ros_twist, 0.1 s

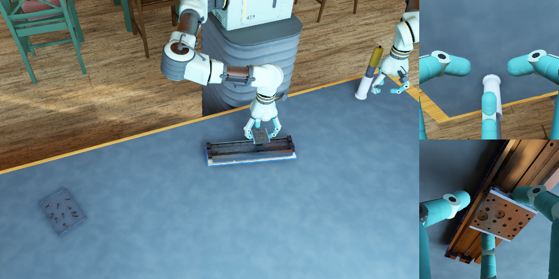R 455 -154 78, -1 -2 -100, 96 -27 -1, 58, tips 0 -32 146, 34 18 147, -35 19 146. L 478 333 137, 0 0 -100, 14 -99 0, 43, tips 0 29 133, 26 -15 133, -26 -15 133. Base. Camera 1216 -636 986, -63 24 -73, 36 93 0

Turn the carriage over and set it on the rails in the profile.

right_twist: {linear: {x: -0.005, y: 0.013, z: -0.030}, angular: {x: -0.04, y: -0.07, z: 0.00}}
right_gripper: {position: 0.043}
right_thumb: {thumb_x: 0.000, thumb_y: 0.000, thumb_z: 0.000}
right_index: {index_x: 0.000, index_y: 0.000, index_z: 0.000}
right_middle: {middle_x: 0.000, middle_y: 0.000, middle_z: 0.000}
left_twist: {linear: {x: 0.000, y: 0.000, z: 0.000}, angular: {x: 0.00, y: 0.00, z: 0.00}}
left_gripper: {position: 0.043}
left_thumb: {thumb_x: 0.000, thumb_y: 0.000, thumb_z: 0.000}
left_index: {index_x: 0.000, index_y: 0.000, index_z: 0.000}
left_middle: {middle_x: 0.000, middle_y: 0.000, middle_z: 0.000}
cmd_vel: {linear: {x: 0.000, y: 0.000}, angular: {z: 0.00}}
